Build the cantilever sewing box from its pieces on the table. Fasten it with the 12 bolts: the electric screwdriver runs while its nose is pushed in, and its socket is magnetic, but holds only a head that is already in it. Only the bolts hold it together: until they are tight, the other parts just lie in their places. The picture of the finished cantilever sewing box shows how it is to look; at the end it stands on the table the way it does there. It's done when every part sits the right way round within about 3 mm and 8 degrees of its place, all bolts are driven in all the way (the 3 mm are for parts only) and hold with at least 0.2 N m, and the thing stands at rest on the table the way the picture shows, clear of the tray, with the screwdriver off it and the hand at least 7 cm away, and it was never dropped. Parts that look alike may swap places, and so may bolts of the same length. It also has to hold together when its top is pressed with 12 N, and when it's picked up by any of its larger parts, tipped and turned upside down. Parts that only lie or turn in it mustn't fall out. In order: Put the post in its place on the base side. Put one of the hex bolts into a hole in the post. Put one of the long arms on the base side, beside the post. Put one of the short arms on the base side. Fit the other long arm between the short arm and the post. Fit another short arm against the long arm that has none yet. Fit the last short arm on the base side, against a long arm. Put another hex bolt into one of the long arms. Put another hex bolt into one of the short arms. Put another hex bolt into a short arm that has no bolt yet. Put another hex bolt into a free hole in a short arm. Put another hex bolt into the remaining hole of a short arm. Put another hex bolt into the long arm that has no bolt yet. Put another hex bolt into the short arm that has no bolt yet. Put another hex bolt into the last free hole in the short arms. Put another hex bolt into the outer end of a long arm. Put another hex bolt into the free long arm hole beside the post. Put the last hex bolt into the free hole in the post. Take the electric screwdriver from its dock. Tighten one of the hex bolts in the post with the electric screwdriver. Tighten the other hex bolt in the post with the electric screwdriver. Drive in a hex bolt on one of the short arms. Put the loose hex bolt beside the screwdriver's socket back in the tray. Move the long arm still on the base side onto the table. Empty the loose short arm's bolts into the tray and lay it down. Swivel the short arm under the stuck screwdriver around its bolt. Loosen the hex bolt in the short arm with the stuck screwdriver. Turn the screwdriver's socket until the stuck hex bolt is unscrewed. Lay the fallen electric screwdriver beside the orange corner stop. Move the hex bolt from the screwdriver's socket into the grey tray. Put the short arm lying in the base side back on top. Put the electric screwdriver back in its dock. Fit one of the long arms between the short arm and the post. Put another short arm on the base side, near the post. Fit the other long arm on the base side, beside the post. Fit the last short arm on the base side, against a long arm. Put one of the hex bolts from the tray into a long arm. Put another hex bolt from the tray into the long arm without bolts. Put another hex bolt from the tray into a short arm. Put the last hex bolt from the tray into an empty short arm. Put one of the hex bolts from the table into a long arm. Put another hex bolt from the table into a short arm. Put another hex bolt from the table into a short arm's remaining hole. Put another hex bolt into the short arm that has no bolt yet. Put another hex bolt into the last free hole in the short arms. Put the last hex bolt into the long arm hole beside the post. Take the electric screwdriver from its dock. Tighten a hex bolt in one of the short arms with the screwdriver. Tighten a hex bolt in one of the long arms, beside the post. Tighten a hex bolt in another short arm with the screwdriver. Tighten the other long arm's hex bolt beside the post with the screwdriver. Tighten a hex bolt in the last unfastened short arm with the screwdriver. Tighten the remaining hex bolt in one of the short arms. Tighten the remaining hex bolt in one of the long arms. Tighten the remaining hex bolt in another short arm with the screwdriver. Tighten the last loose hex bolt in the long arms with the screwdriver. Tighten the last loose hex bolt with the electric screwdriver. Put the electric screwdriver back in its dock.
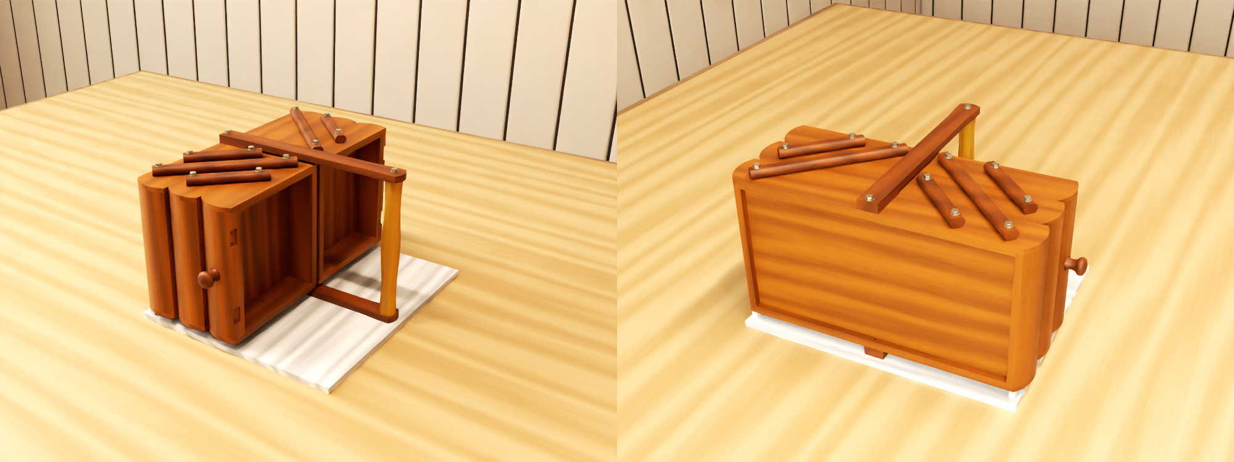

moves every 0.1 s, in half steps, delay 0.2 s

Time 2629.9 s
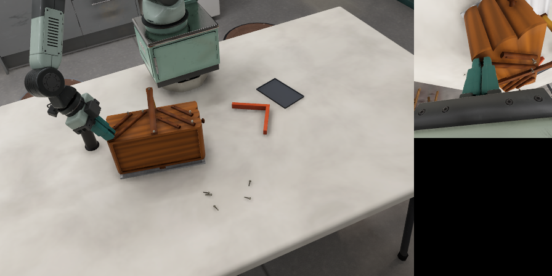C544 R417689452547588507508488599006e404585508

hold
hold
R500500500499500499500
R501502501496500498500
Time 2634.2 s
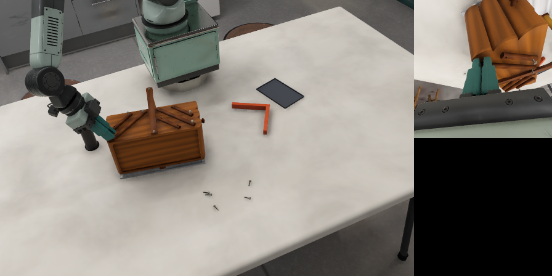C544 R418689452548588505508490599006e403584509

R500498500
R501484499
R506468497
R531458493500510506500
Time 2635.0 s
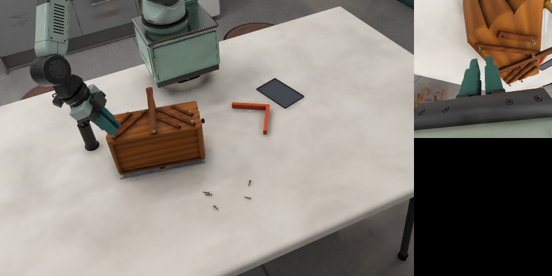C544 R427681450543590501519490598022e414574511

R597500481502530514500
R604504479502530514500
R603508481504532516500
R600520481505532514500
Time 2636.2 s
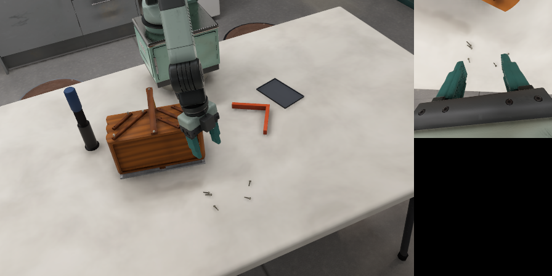C544 R490698439511599493577496564060e474583498

R580558489508524509500
R568550488507520507500
R554540490505516506500
R536532494503510503500
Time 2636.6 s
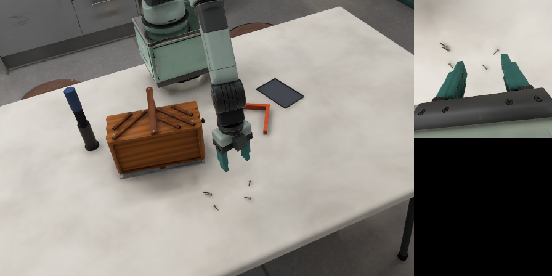C544 R507710436502600498587499549060e490599495

R520526498501504501500
R506514497500502500500
R503506500
hold
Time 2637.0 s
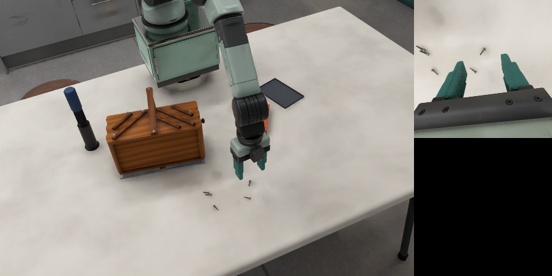C544 R514717435500600500590500543060e494606495

hold
hold
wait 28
R499500501504490502500
R498500504507478504500
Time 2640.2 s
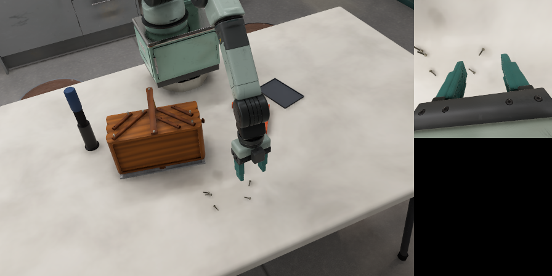C544 R514717435500600500590500543060e494606495

R498502507512464507500
R497502508517450512468
R494502508518444516500
R494502508516440520500
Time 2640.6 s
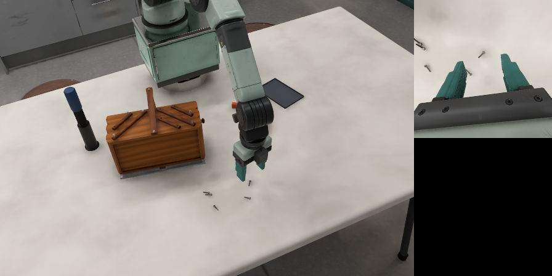C544 R514718437493599508576500565060e494610493

R494502508515438522500
R494500505513438523500
R494500503509438524500
R493502501506438524500
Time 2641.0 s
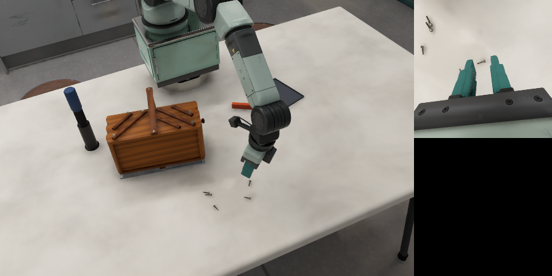C544 R512718438472595511538500593028e499618494

R494500500502438526500
R496500498499438525500
R497500497498438527500
R497500494495440527500e549488544
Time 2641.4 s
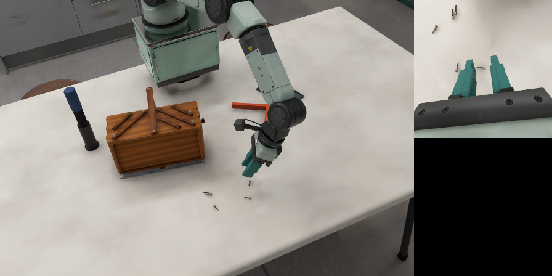C544 R511718438453588495490500600028e507619499

R500498494491440522500
R502498496488438522500
R503498494485438522500
R506498495484438521500
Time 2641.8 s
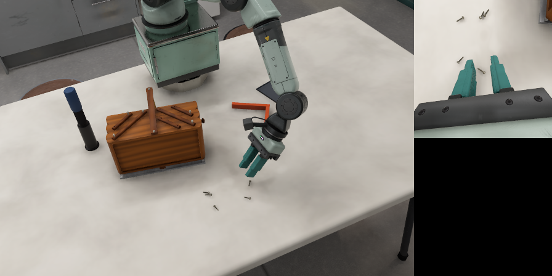C544 R510718437446577466446500584028e517615510

R506498495481440518500
R507500496480442516500
R507506499483452511500
R506512500487464507500
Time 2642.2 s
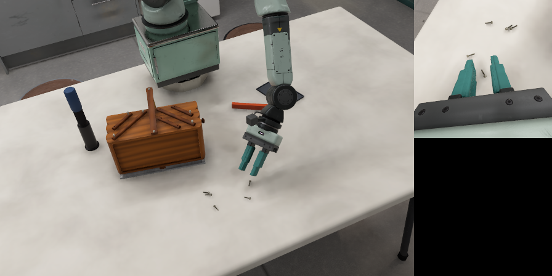C544 R512718436460563434414500551028e531619528

R506516500493478504500
R503518500496492501500
R500514500
R500508500
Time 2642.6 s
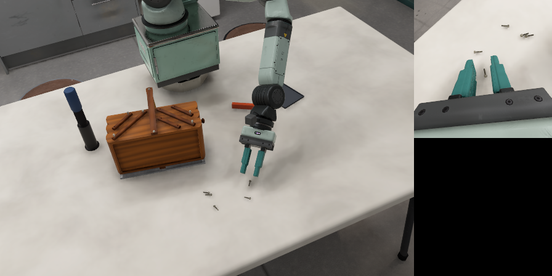C544 R513721436471558424406500535028e538634543

hold
hold
hold
hold
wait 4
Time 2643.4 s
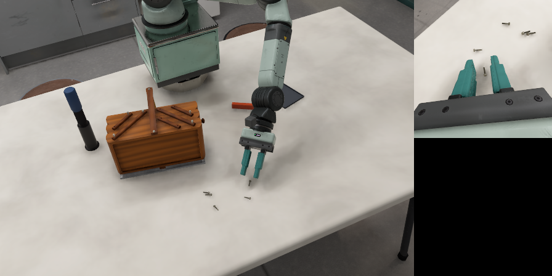C544 R513722436471557423406500535028e538636543

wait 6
R500500500500500500485
R500506500
R500514500
R500518500
R500518500
R500514500
R500512500
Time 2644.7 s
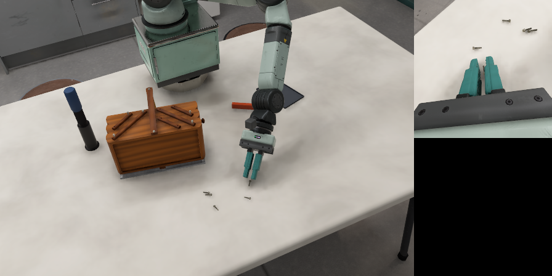C544 R513725436471557423406500535013e538639542

R500508500
R500506500
R500504500
hold
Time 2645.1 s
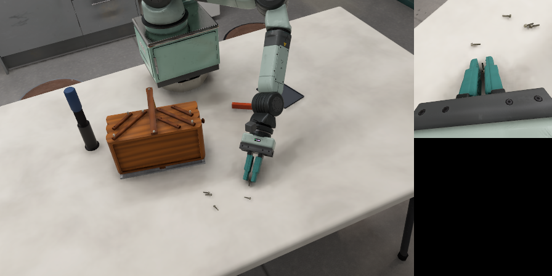C544 R513727436471557423406500535013e538640542

hold
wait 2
R500504500500500500488
hold
hold
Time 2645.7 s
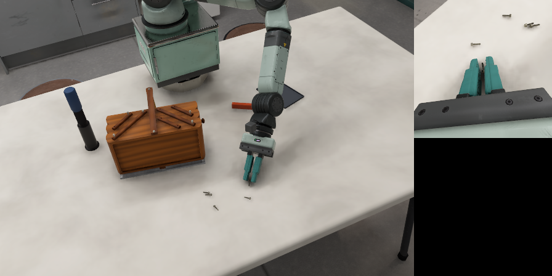C544 R513727436471557423406500535012e538641543

R500504500
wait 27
R500498500
R499482501
R489462502504502499500
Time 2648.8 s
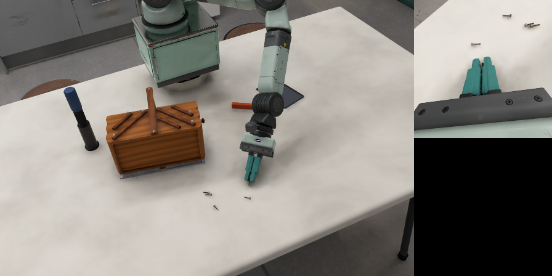C544 R513727436471557423406500535006e538641543

R469448507513510496500
R447438514520516492500
R437432518523520489500
R434432520524522488500
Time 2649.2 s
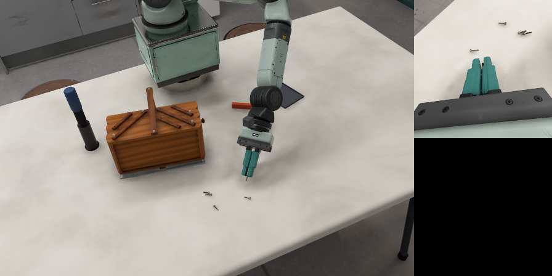C544 R508718437469562428408500540006e535623537

R431432520524522488500
R430432519524522488500
R429432520525522485500
R430434522523522484500
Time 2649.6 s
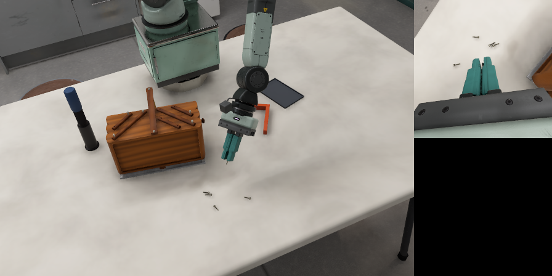C544 R494704441465576446416499553006e513590520

R429434520525524482500
R427438522526524481500
R423442523525524480500
R421450524525526477500
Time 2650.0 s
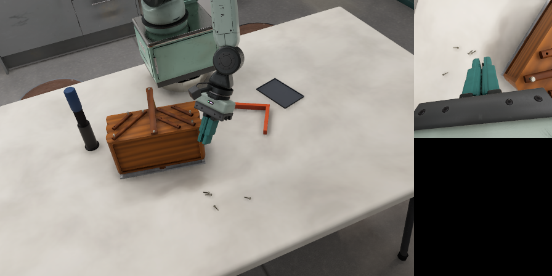C544 R478689445467588466426498567006e483571513

R419460524525526474500
R414468525525528471500
R411478528524530470500
R413486527522528468500
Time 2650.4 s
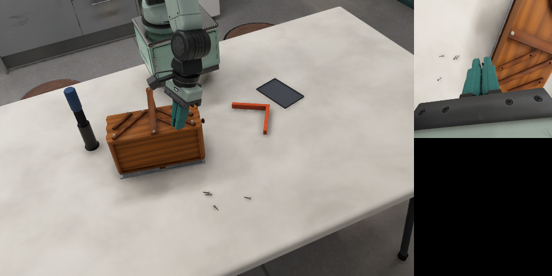C544 R463680450477596485437497578006e463564513

R411492525521528467500
R409498525520530465500
R413504524517530465500e414522499
R416506521515528467500
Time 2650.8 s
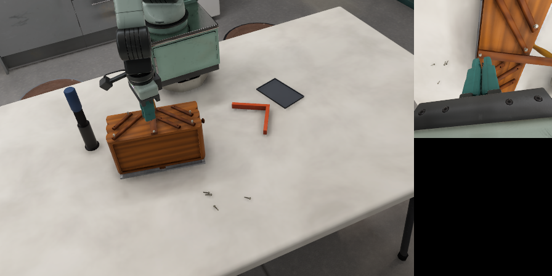C544 R441676456503600507457495590006e435564513

R417510520514526465500
R429514517510524469500
R442518514507520475500
R459520509505514482500
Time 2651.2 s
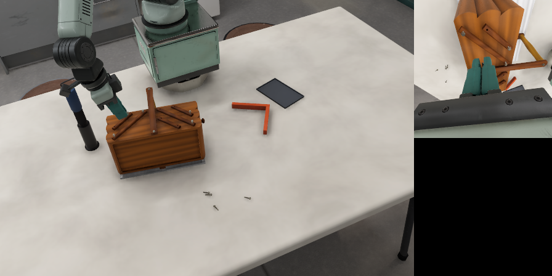C544 R423678460531594514475494597006e417571513

R480522502
R494520500
R500510500
hold
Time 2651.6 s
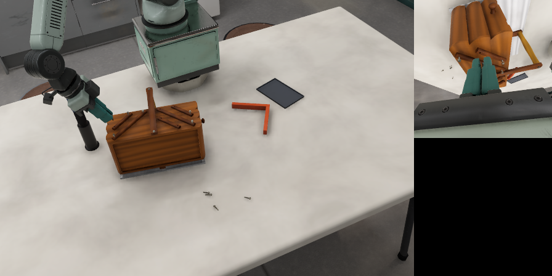C544 R416682462542590514483493598006e410576512

hold
hold
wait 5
R500504500
R500508500501500499500
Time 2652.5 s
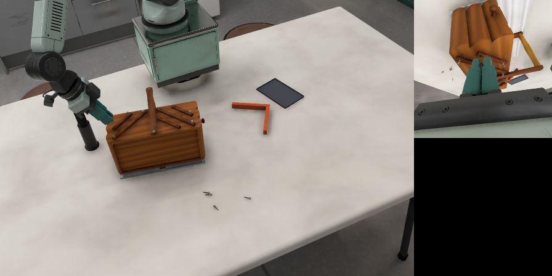C544 R416683462542590514483493598006e410576512

R500510500
R499510499501500499500
R499510499501500499500
R501510499501500499500
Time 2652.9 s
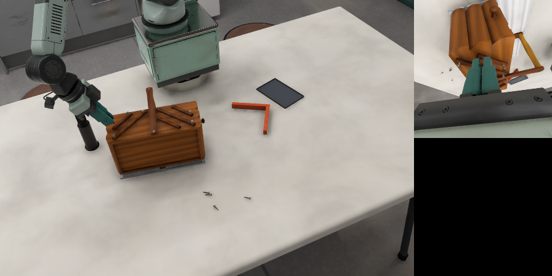C544 R416685462542589515483492598006e409578511

R501508499
R500506500
R499504501
R500504500
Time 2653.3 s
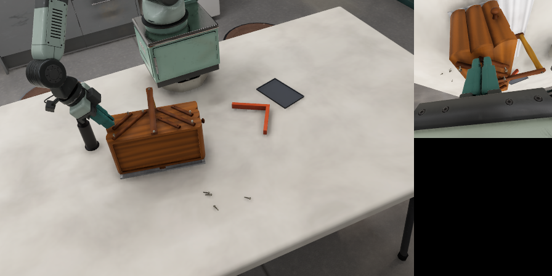C544 R416687461543589515483492598006e409579510

R500504500
R500506500
R500506500
R500504500
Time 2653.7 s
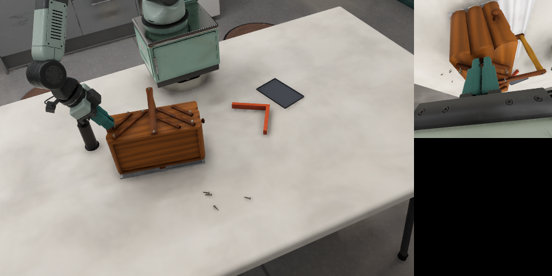C544 R416688462543589515483492598006e408580510

R500504500
R499504501
R499504501
R500504500
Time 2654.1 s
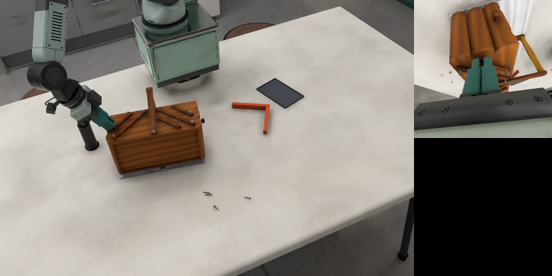C544 R416689462543589515483492598006e408580509

R500504500
R500504500
R500506500
hold
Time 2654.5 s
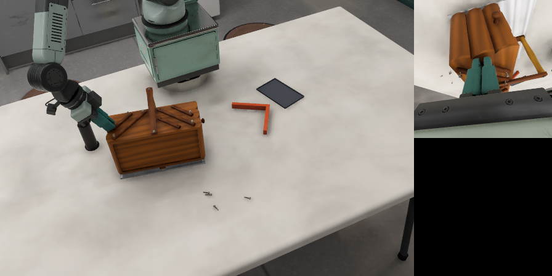C544 R416689462543589515483492598006e408581509

R500500500
hold
hold
hold
